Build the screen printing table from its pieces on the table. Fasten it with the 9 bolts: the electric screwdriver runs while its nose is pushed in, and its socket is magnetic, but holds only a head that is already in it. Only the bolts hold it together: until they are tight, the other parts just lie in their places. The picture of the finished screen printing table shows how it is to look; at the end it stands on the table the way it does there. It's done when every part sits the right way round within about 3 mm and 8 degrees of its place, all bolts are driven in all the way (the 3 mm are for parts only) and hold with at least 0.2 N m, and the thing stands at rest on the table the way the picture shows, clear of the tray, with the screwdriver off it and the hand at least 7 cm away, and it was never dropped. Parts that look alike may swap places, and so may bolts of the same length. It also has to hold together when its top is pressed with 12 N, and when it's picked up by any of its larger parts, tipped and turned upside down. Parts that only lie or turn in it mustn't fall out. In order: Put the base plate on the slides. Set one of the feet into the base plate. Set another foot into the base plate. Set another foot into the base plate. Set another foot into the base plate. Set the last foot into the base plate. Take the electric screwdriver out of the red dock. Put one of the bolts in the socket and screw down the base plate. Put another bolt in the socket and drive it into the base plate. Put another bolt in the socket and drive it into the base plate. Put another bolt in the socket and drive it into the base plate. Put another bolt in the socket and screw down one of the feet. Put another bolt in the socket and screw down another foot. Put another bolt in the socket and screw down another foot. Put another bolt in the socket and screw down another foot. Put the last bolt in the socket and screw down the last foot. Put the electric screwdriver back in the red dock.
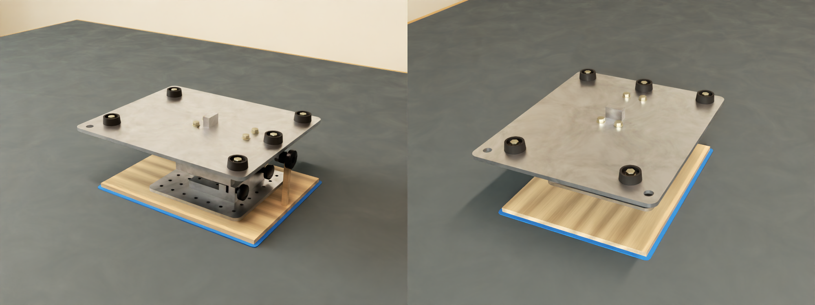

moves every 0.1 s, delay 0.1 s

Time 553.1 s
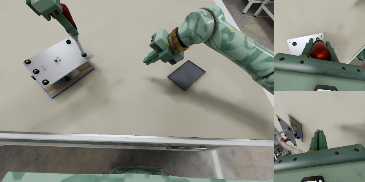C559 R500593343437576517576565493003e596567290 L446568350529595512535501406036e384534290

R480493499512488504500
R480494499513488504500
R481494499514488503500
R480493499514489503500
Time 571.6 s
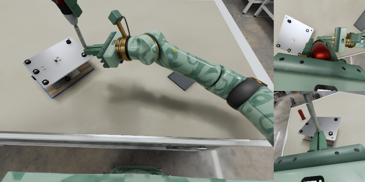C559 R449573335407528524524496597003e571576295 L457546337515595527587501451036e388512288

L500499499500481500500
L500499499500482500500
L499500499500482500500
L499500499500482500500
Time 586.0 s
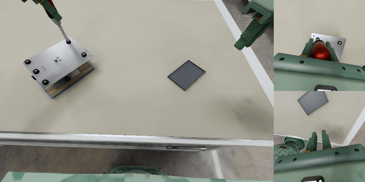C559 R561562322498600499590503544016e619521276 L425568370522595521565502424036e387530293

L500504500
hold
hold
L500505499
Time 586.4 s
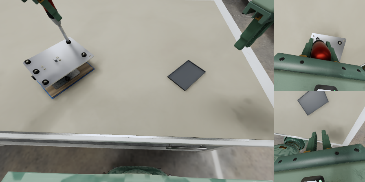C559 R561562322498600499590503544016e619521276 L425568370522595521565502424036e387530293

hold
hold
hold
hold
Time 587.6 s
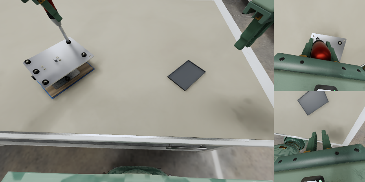C559 R561562322498600499590502544016e619521276 L425568370522595521565501424036e387531293

hold
hold
hold
hold
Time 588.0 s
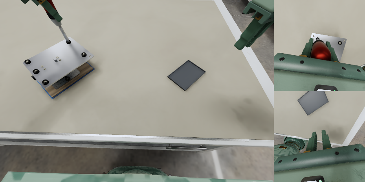C559 R561562322498600499590502544016e619521276 L425568370522595521565502424036e387531293

hold
hold
L500505500
hold
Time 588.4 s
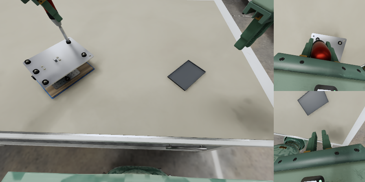C559 R561562322498600499590502544016e619521276 L425569370522595521565502424036e387531293

hold
hold
L500504499
hold
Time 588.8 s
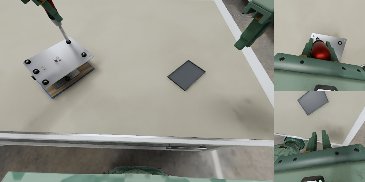C559 R561562322498600499590502544016e619521276 L425569370522595521565501424036e387531293

hold
hold
hold
hold
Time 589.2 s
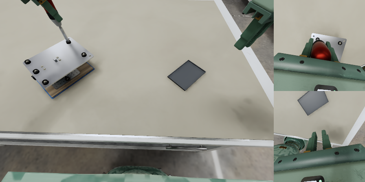C559 R561562322498600499590502544016e619521276 L425569370522595521566501425036e387531293

L500503499
L500502499
L500500499
L500497499
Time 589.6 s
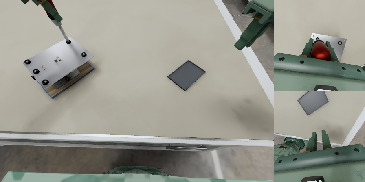C559 R561562322498600499590502544016e619521276 L425568370522595521565502424036e387531293

L501496499
L501496499
hold
hold
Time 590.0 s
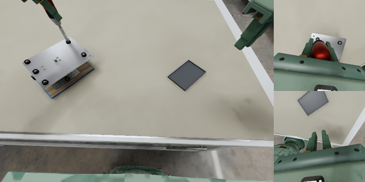C559 R561562322498600499590502544016e619521276 L425568370522595520565501424036e388530293

hold
L500498499e506525505
hold
hold
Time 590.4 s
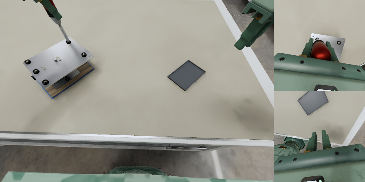C559 R561562322498600499590502544016e619521276 L425567370523595520565501424036e388534294

hold
hold
hold
hold
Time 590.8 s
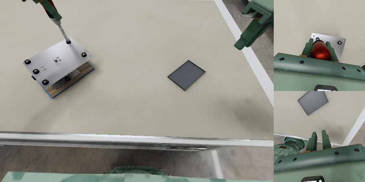C559 R561562322498600499590502544016e619521276 L425568370522595521565501424036e389536294

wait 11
L500498499500500499500
hold
hold
hold
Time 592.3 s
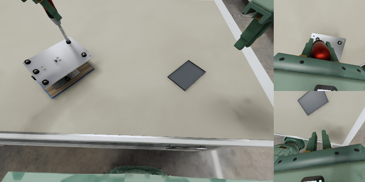C559 R561562322498600499590502544016e619521276 L425568370523595520565501424036e389537294

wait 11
L501496499
L501491499
L497486497500499500500
L488482492500497500500
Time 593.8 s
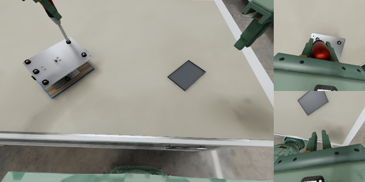C559 R561562322498600499590502544016e619521276 L425566370523595520565501424036e389536294

L478481486500494500500
L467484481499490501500
L460488477498488501500
L458491475498487500500
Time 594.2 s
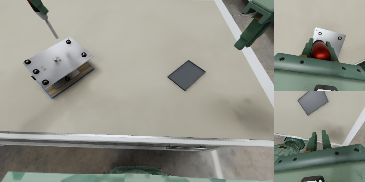C559 R561562322498600499590503544016e619521276 L416560365520595522572501431036e383533289

L458494475499487500500
L457497475499487501500
L455498475499487501500
L455499475499486501500
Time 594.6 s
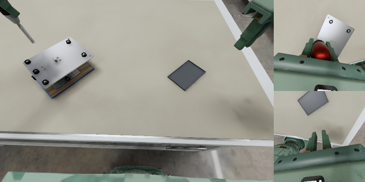C559 R561562322498600499590503544016e619521276 L398557355515596525584500446036e373532277

L455500474500486500500
L455500474500487500500
L454499474500487500500
L454499474500487501500
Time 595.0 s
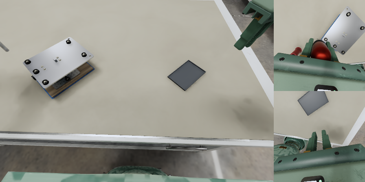C559 R561562322498600499590503544016e619521276 L378558344510596527593501464036e365532263

L455499473500487501500
L455498473501486500500
L457498475501487500500
L460499477501488500500
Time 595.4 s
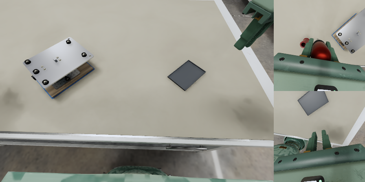C559 R561562322498600499590503544016e619521276 L358558333504596529599501484036e361532251

L466499481501489500500
L475498486501492500500
L485498492500495500500
L494498496
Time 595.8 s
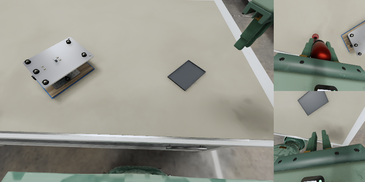C559 R561562322498600499590502544016e619521276 L343558325500595531600500499036e359533244

hold
hold
hold
hold
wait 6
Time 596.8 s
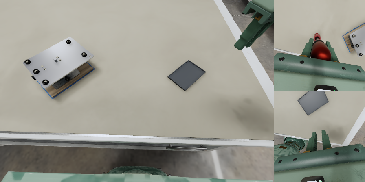C559 R561562322498600499590502544016e619521276 L341558324499595530600501501036e359532243

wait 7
L500499499
L500505499
L500512500
L500521500
L500528499
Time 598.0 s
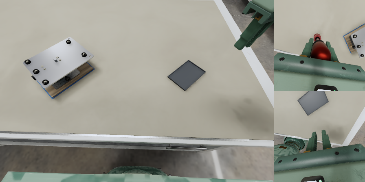C559 R561562322498600499590502544016e619521276 L341562324499595530600501501036e359533242

L500531498
L500531499
L500528499
L500524499
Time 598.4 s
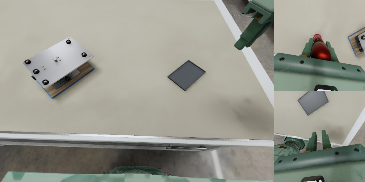C559 R561562322498600499590502544016e619521276 L341576324499595530600501501036e359534239

L501517499
L501510498
L500507499
L500507499
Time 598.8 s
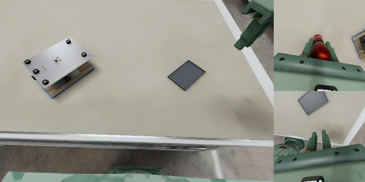C559 R561562322498600499590502544016e619521276 L341583324499595530600501501036e359534237

L500507499
L500505499
L501502499
hold
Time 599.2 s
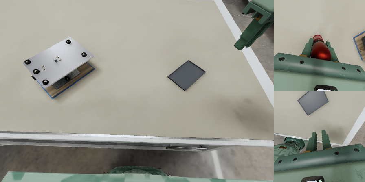C559 R561562322498600499590502544016e619521276 L341587324499595530600501501036e359534237

L500500500
hold
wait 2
Le500495499
hold
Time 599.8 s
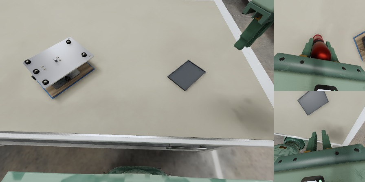C559 R561562322498600499590502544016e619521276 L341587324499595530600501501036e359534237

hold
hold
L500500500500500500534
hold
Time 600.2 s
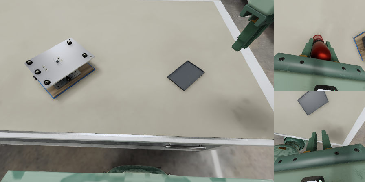C559 R561564323498600499590503544016e619522277 L341588325499595530600501501036e359535238

hold
hold
L500497499
L500490499
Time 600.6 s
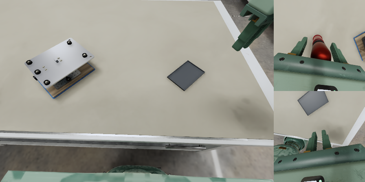C559 R561563323498600499590502544016e619522277 L341588325499595530600501501070e359535238

L500480499
L500468499
L501458500
L500453500
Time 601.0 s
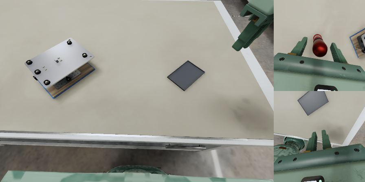C559 R561563323498600499590502544016e619522277 L341578325499595531600501501070e359534238

L500456500
L500467501
L500479501
L500490500
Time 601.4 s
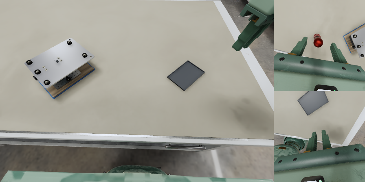C559 R561563323498600499590502544016e619522277 L341561325499595531600501501070e359533242

hold
L500499500
hold
hold
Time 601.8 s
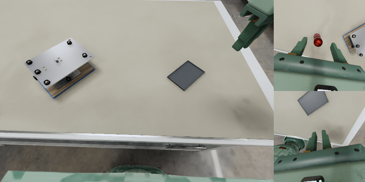C559 R561563323498600499590502544016e619522277 L341560325499595530600501501070e359533244

hold
hold
hold
hold
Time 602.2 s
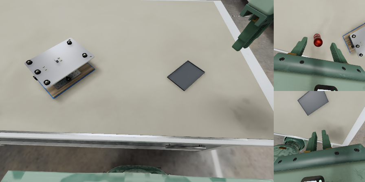C559 R561563323498600499590502544016e619522277 L341560325499595530600501501070e359533244

hold
hold
hold
hold
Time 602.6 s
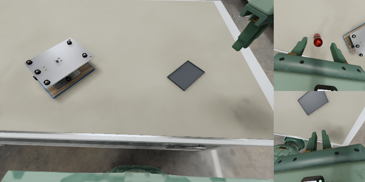C559 R561563323498600499590502544016e619522277 L341560325499595530600501501070e359533244

done
